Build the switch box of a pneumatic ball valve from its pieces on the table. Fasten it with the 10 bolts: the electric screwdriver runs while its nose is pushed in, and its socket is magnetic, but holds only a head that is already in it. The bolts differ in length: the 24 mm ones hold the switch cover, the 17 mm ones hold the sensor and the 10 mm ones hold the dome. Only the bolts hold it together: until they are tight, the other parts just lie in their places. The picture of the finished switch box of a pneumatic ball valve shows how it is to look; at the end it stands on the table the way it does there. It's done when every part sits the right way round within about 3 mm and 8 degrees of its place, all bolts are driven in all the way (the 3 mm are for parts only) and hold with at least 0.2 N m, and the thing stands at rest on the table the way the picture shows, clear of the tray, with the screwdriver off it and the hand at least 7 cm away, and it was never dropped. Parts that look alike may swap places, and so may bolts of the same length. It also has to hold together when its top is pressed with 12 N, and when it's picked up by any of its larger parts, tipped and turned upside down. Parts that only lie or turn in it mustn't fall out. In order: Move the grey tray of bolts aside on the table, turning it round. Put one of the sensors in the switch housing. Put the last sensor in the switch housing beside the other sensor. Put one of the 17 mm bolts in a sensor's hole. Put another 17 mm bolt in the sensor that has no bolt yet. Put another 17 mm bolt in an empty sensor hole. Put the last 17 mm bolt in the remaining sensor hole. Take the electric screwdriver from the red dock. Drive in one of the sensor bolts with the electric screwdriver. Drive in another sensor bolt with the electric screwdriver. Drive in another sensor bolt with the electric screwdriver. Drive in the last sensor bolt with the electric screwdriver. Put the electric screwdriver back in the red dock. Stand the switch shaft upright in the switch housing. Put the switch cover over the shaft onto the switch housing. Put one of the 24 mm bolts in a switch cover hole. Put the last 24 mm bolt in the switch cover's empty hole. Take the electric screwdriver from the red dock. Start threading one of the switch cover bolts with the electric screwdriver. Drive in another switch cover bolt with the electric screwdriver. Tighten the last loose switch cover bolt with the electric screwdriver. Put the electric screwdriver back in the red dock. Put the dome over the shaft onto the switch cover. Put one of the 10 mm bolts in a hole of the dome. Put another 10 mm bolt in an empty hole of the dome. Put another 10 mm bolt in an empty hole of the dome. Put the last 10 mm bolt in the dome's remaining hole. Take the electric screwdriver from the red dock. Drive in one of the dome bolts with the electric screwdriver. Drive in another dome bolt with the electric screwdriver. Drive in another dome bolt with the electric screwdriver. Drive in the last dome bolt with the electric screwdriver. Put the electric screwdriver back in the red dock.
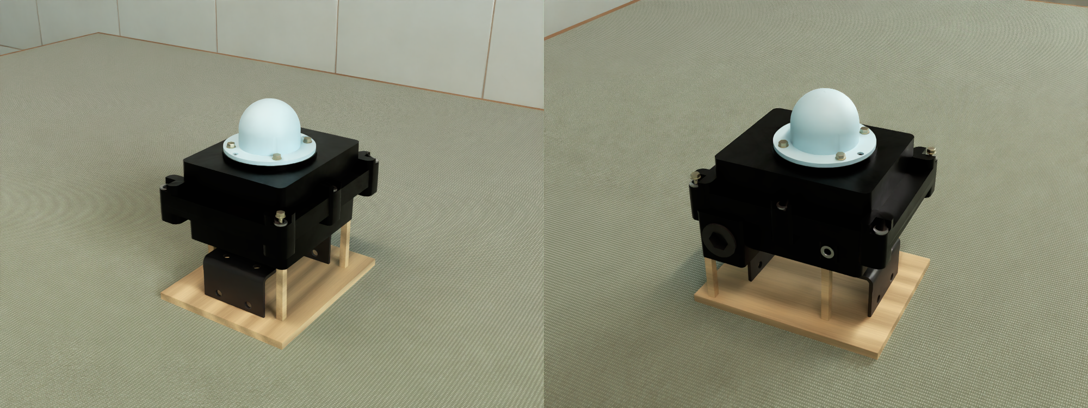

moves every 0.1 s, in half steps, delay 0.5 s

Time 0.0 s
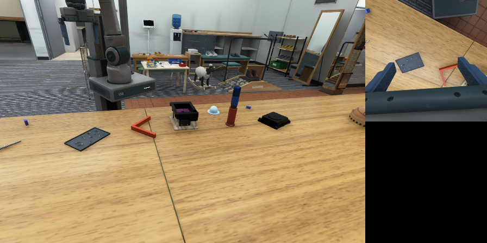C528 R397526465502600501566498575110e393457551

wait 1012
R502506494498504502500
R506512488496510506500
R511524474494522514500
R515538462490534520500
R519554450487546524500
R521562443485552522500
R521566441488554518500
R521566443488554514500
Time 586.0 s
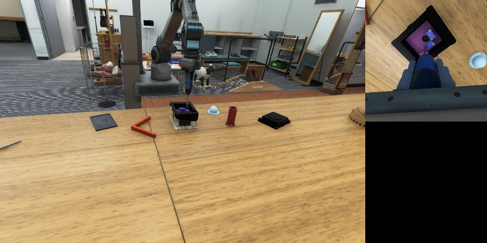C528 R511565463501600501535498594033e499475542

R500502500
hold
R500500500
R500500500
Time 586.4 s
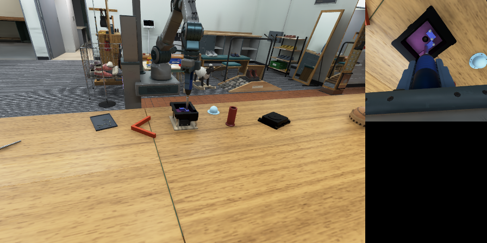C528 R511566462501600502534498594033e499476542

hold
R500500500
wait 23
R500502500
R500504500
hold
R500506500
hold
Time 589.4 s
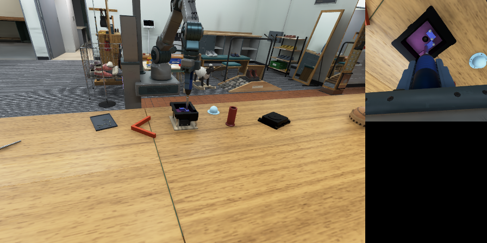C528 R510566462501600502534498594033e499476542

hold
hold
R502506500
hold
hold
R500506500
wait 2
R500506500
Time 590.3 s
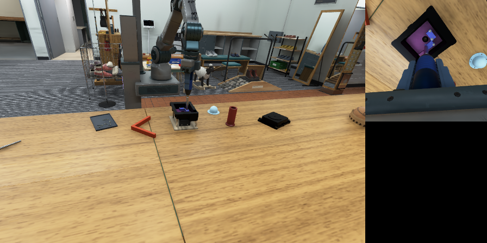C528 R511566462501600502535498594033e499476542

hold
R500508500
hold
hold
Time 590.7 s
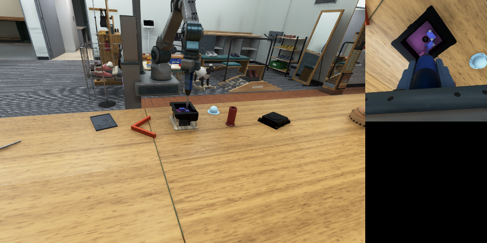C528 R511566462501600502534498594033e499476542

hold
hold
R502506500
hold
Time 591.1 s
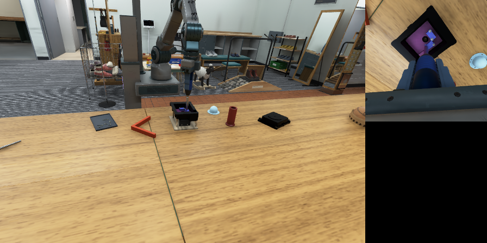C528 R510566462501600502534498594033e499476542

hold
hold
R500506500
R500508500
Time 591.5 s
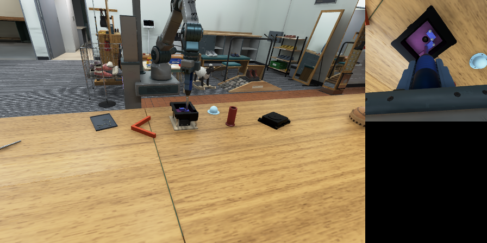C528 R510566462501600502534498594033e499476542

hold
hold
hold
hold
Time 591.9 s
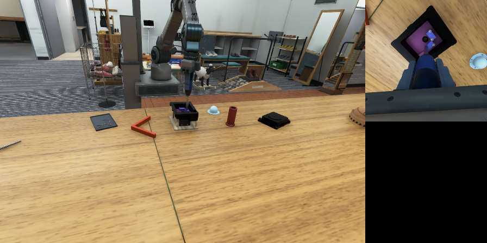C528 R511566462501600502534498594033e499476542

hold
hold
R502508500
hold
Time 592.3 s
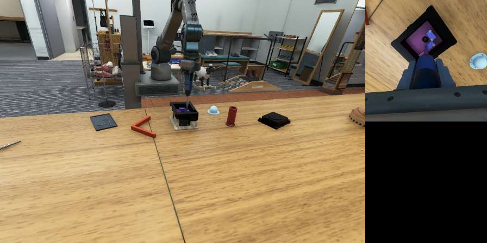C528 R511567462501600502534498594033e499476542

hold
R500506500
hold
hold
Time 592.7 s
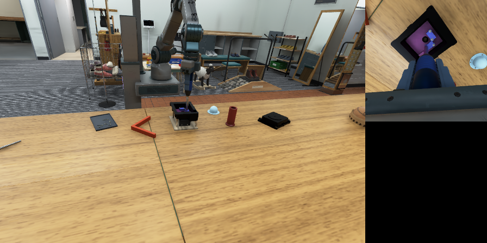C528 R511567462501600502534498594033e499476542

R500506500
R500508500
hold
hold
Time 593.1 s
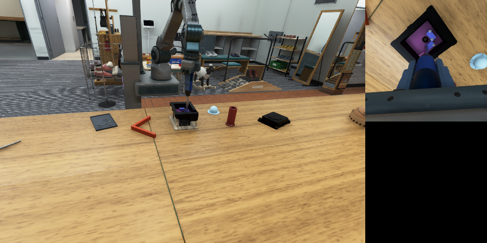C528 R511567462501600502534498594033e499476542

hold
hold
R500508500
hold
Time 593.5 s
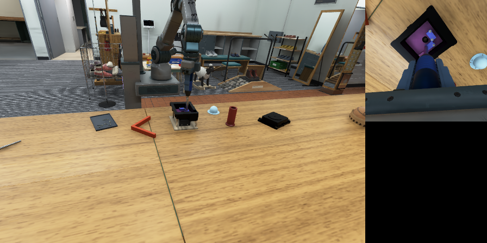C528 R510567462501600502534498594033e499476542

hold
hold
hold
R502508500
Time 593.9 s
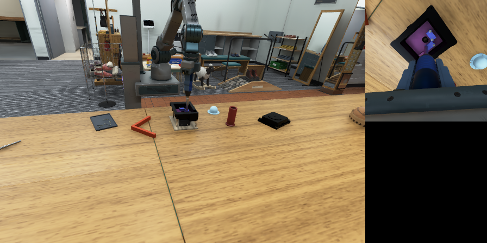C528 R510567462501600502534498594033e499476542

hold
R500508500
R500508500
hold
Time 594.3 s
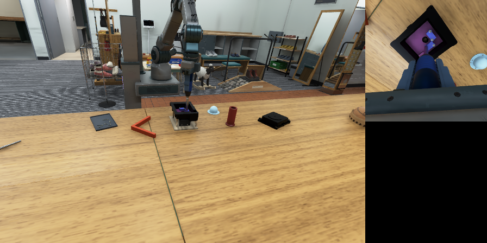C528 R510568462501600502534498594033e499476542

R500510500
hold
R500510500
R500498500
